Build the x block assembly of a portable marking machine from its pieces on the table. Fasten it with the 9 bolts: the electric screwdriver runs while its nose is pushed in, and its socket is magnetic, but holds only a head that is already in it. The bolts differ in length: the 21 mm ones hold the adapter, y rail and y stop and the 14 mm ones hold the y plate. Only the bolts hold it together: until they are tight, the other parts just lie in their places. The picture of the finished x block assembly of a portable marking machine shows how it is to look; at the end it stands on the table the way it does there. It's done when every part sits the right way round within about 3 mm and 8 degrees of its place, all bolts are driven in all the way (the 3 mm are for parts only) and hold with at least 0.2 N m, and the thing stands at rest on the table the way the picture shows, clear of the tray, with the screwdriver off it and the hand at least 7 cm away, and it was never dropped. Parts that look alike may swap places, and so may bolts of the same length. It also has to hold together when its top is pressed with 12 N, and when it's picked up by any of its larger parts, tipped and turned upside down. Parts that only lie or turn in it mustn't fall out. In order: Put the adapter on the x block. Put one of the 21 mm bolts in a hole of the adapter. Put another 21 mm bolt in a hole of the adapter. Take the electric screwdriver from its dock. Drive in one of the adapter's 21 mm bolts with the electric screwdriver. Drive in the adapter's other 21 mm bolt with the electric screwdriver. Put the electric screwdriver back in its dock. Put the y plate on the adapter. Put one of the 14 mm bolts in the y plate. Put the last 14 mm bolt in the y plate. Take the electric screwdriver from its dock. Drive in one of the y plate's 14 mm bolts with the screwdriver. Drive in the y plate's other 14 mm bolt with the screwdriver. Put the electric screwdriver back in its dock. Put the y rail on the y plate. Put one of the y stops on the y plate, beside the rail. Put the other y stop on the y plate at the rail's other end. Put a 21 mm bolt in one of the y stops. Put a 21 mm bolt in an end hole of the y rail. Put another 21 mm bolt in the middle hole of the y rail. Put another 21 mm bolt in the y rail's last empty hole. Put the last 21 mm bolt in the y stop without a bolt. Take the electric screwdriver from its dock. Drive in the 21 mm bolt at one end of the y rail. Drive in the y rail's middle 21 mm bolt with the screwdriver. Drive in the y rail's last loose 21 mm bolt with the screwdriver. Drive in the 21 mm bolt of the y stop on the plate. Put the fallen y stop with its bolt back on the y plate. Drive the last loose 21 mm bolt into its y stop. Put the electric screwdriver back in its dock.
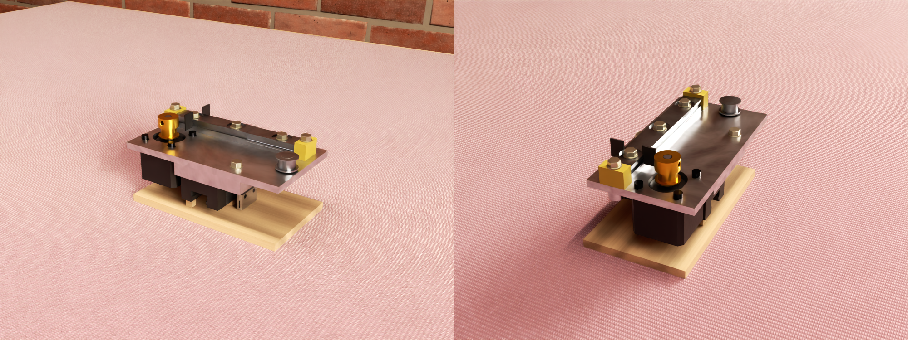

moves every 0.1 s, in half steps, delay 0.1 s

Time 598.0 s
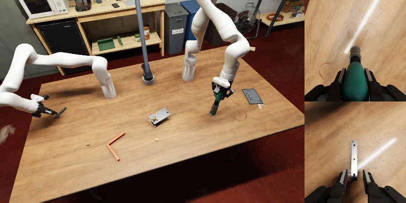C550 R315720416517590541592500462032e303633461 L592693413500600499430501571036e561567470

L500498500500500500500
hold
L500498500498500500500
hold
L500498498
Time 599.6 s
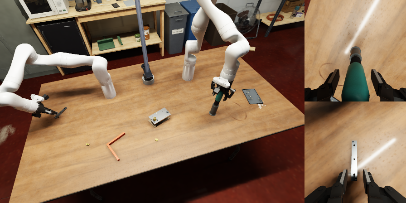C550 R315720416517590541592500462032e303633461 L592693413500600498430501571062e561567470

L500472500
L502458502
L500446502
L500438502
L500438498
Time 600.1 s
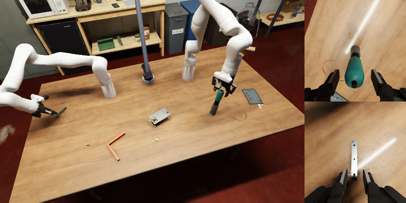C550 R315720416517590541592500462032e303633461 L592683414500600498430501571062e561565476

L498442498
L496458501
L498472500
L500490500
L500496500
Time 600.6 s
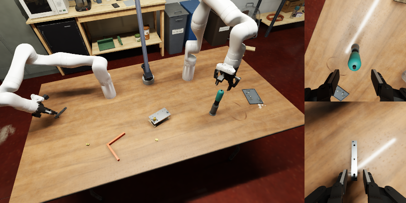C550 R315720416517590541592500462032e303633461 L591671414500600498430501571062e561563482

hold
hold
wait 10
R502504500
R506506497500500498500
R508512497499500496500
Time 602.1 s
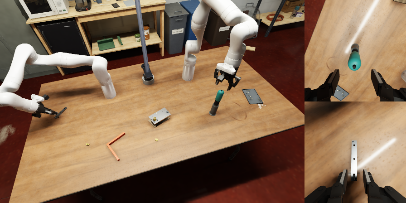C550 R315721416517590541592500462032e303633461 L592671414500600498430501571062e561563482

R509518494499500496500
R510524498499500496500
R510526500497500496500
R509524506
R508522509
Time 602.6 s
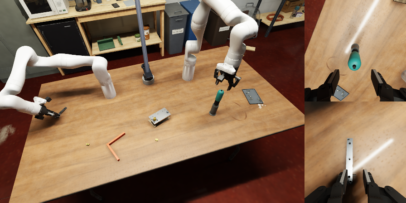C550 R318726415520590540592497462032e302637461 L592671414500600498430501571062e561563482

R508520509
R506518509
R506520509
hold
R506520509
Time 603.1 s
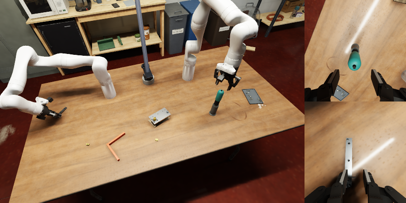C550 R318728416518590539593498462032e302637462 L592671414500600498430501571062e561563482

R506520509501500496468
hold
hold
hold
hold
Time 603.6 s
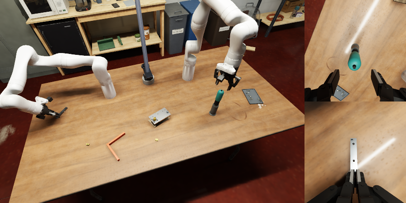C550 R317728417518590540592499462000e302637463 L592671414500600498430501571062e561563482

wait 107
R512518500
R512516498
R509510494
R506502491499500496525
R504492487494500499500e499502506
R498480486488500502500
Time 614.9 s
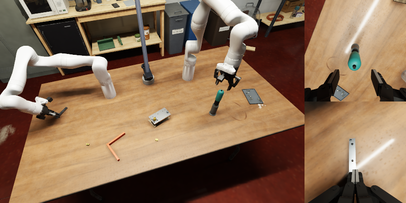C550 R318728416519590540592498462000e302637462 L592671414500600498430501571062e561563482

R491474494487500504500
R491474496485498507500
R492480501489498504500
R491484504496498501500
R493490505505498495500
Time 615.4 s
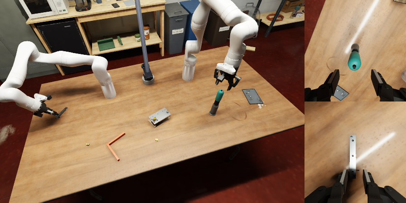C550 R316722415515594530593497463031e303633469 L592671414500600498430501571062e561563482

R495492505513498492500
R498494502517498491500
R498498502513500494500
R500500500508500497500
R500500502
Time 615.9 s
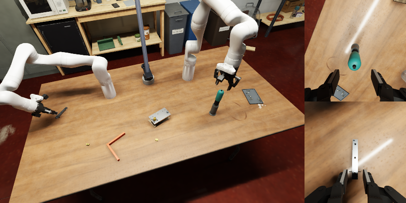C550 R315720416520590539593495464031e303634463 L592671414500600498430501571062e561563482

R502500500502500500500
hold
hold
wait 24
R500502500
R501506504
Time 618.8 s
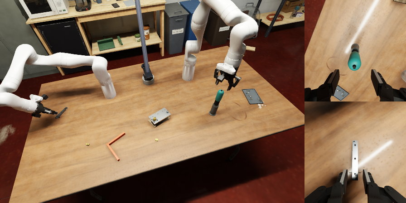C550 R315720416520589540593495464031e303634462 L592671414500600498430501571062e561563482

R503514508498500500500
R506524513496502503500
R509528515
R508530513e495520517
R506526511
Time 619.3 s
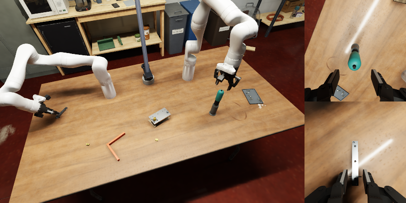C550 R316725418520590539593496463031e302636465 L592671414500600498430501571062e561563482

R506522509
R505516505
R503512504
R499506504
hold
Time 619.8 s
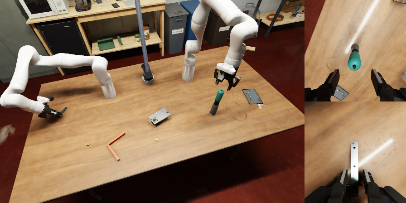C550 R318730420520590539593496463031e301639466 L592671414500600498430501571062e561563482

hold
R502500498498500500469
hold
hold
hold
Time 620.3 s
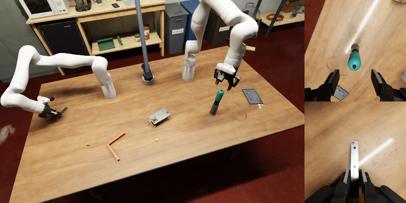C550 R318730420519590538593496463015e301639467 L592671414500600498430501571062e561563482

R500500502
hold
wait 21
R500496500
R500492500
R500482500
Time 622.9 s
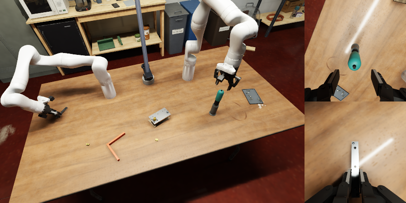C550 R318730421519590538593496463014e301639468 L592671414500600498430501571062e561563482

R502472500
R506462499496504503500
R515456495489508506500e512466532
R529456493480514512500
R543458490475520517500
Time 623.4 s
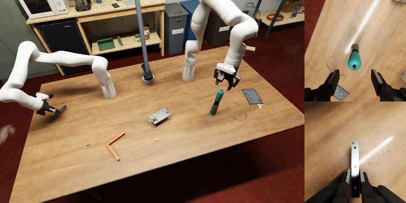C550 R319722420518592534592496460014e303633471 L592671414500600498430501571062e561563482

R551460489473528519500e537428569
R556460486473532519500e553404558
R560464485477536518500e570384540
R563466487482542515500e584370517
R563468491486546511500e601366498
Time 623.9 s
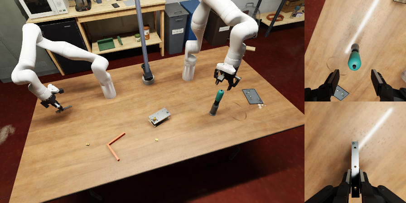C550 R333712417506599510579501439014e315611485 L592671414500600498430501571062e561563482

R563468491491552508500e618364477
R567470490495558505500e629372459
R567472486496558503500e629392448
R564474484496556501500e612420455
R564472484498556500500
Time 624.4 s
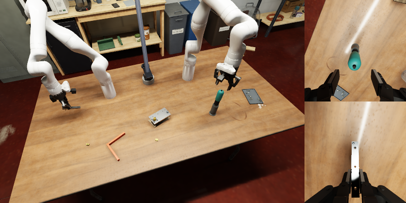C550 R350705415500600502542502409014e345577476 L592671414500600498430501571062e561563482

R567470486498558498500
R569470486500560498500
R569472486500562498500
R571474485500562500500
R571476487500562498500
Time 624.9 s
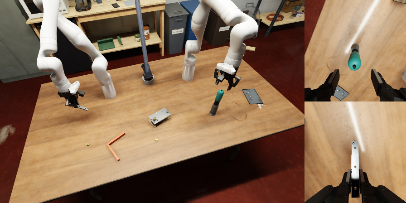C550 R368698412500600501489501401014e370565469 L592671414500600498430501571062e561563482

R571476489500560498500
R569474488500560498500
R567472488500558498500
R561474487500554498500
R557478488500550498500
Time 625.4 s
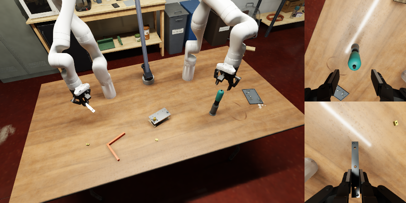C550 R386691410500600501438501422014e393560468 L592671414500600498430501571062e561563482

R551480489500544498500
R547484492500540498500
R545486492500538498500
R541488491500536500500
R539490491500532500500
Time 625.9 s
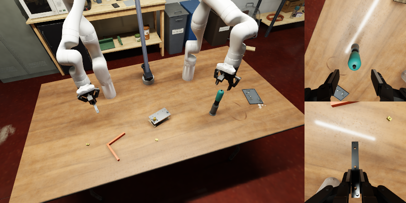C550 R400687408501600501412501453014e403559469 L592671414500600499430501571062e561563482

R537490491500532500500
R537490491500532500500
R537490491500530498500
R537492493500530498500e497500496
R537492493500532500500
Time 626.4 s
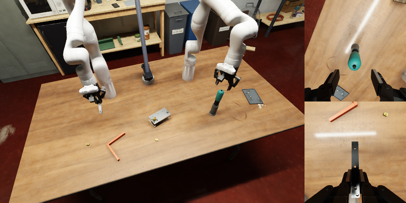C550 R410684406501600501402501481014e402559469 L592671414500600499430501571062e561563482

R537490493500534500500
R537490493500532500500
R537490493500532500500e496500489
R537490493500532500500
R539488491500536500500
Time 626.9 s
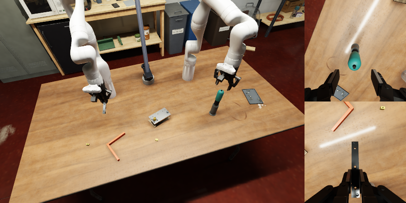C550 R419682405500600501400500510014e400559467 L592671414500600498430501571062e561563482

R539490493500534500500e495500483
R539492493500534500500
R539490493500534500500
R539490493502534500500e500500480
R539490491502534500500
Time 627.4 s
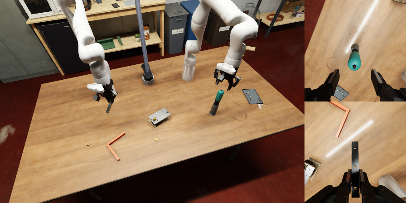C550 R430679403500600501409500541014e398559462 L592671414500600498430501571062e561563482

R539490491502534500500e506502475
R541490493504538499500
R548490493509542496500e511504461
R552490493511544496500
R559488491517548493500e513508449
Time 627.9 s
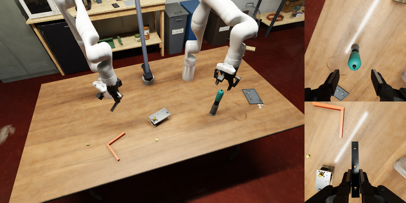C550 R441676401502600505428498569014e400560454 L592671414500600498430501571062e561563482

R564490493523552490500
R565490490526552485500
R563490489527552481500
R561488489528550475500 L493498497499502504500
R559486489527550471500 L483494495500504510469
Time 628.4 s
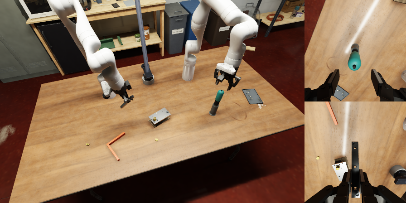C550 R457674399517597520466486593014e402563440 L592671414500600498430501571062e561563482

R561488489525548467500 L468490494497506519500
R565492490524546463500 L452490490497510529500
R567494490523542457500e453514466 L434486483495514540500
R569494488520538454500e426524452 L418484476495518550500
R571492485517532450500e404540432 L412486473496520556500
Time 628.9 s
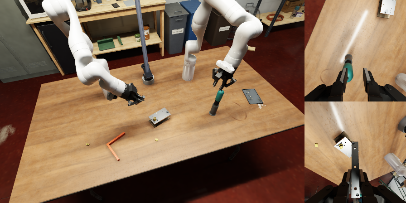C550 R474671396553580527500468595014e397566432 L581668411479598497436489576032e564564479

R572490485517526448500e388564408 L410490474498518557500
R568488484515518449500e387588392 L412494473498514557500
R565486486513514449500 L417496476498510557500
R561488489512510451500 L415502477500508557500
R558490494510506455500 L410506476500504559500
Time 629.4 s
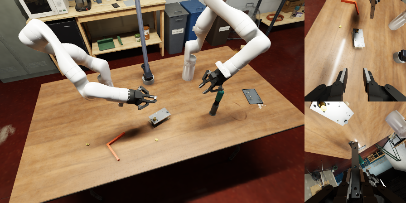C550 R493669393586545523501452588014e373584407 L558666404436577500459466585031e572570464

R546492494508502464500 L408512476502502559500
R532492496504502475500 L413518477502500557500
R515494495501502486500 L417520480503500550500
L426520483501498540500
R500496498 L437516489501498528500
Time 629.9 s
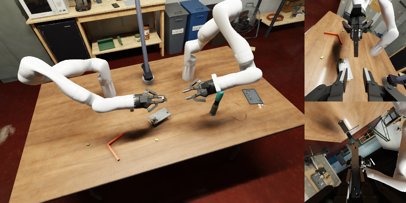C550 R504667391596518523490447584014e364610387 L535669398408538503482451585031e582584445

L450516495501498518500
L464512500
R500500500 L476508502501500504500
L486502502
hold
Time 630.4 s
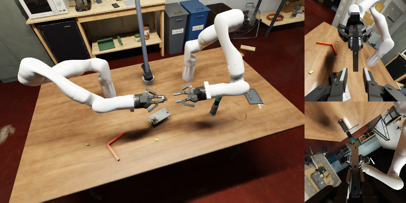C550 R504667391596517523490447584014e363610387 L523672396403524503490448585031e582590438

hold
hold
hold
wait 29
L494500499
L486502501
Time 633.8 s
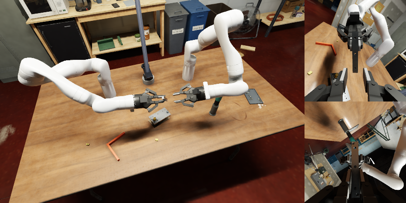C550 R504667391596517523489447584014e363610386 L522672396403524503490448585031e582590437

L476504502
L470508503500502498500
L468508502
L468508502
L474506501
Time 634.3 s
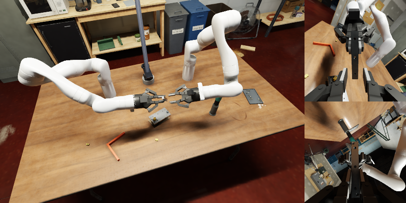C550 R504667391596517523489447584014e363610386 L515674397403525504490448585031e579590437

L480504502502500500500
L490502500
L492502499
hold
hold
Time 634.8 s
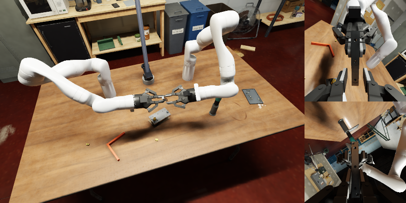C550 R504667391596517523489447584014e363610386 L511675397403525504490447584031e577590436

hold
L502498500500500500469
hold
L500500500
hold
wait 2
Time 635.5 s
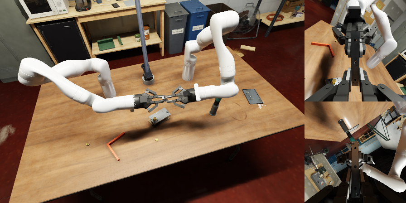C550 R504667391596517523489447584014e363610386 L511675397403525504490448585014e577590436

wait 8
R500500500500500500517
hold
hold
hold
R500500500
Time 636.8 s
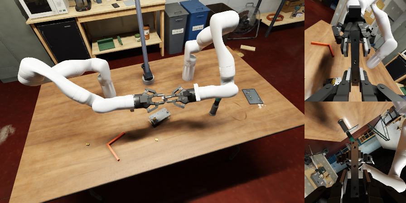C550 R504667391596518523489447584031e363610387 L511675397403525504490447584014e577590436

hold
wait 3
R496500499
R487498496
R472494493
R460490491
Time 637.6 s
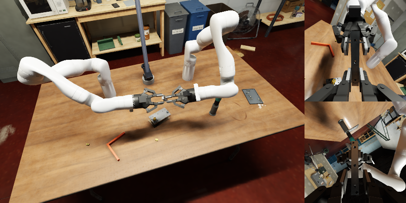C550 R502667391596518523490447584032e363609387 L511675397403525504490447584014e577590436

R451488488
R449490489
R448490491e469486532
R456492494
R471494495
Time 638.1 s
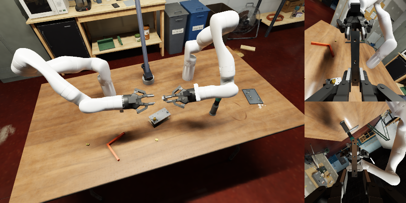C550 R489664388596518522490447584032e356604396 L511675397403525504490447584014e577590436

R485498497
R493500497
hold
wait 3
R500500500
hold
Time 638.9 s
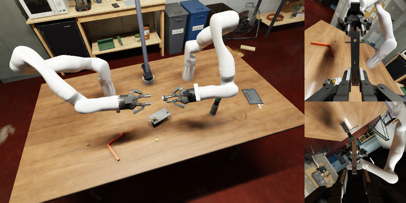C550 R486663387596518523489447584032e353603398 L511675397403525504490447584014e577590436

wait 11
L498502502499498496500
L499504504498498490500
L493510507498500480500
L492520510498500468500
L487528517498500456500
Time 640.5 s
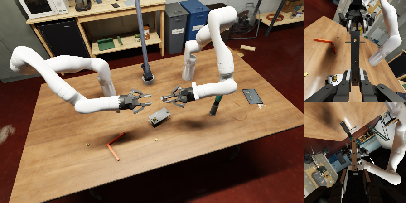C550 R486663387596518523489447584032e353603398 L510677398406534503484449585014e574587439

L487532519497498448500
L485536521496498444500
L487538521498498441500
L489538516498498445500
L490536514497498450500
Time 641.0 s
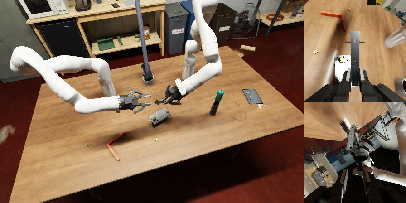C550 R486663387596517523489447584032e353603398 L507686403432573502462463585014e557574456

L492536512497498452500e431486547
L490536514498498456500
L490540514498498458500
L492542514496500458500
L488546514498500456500
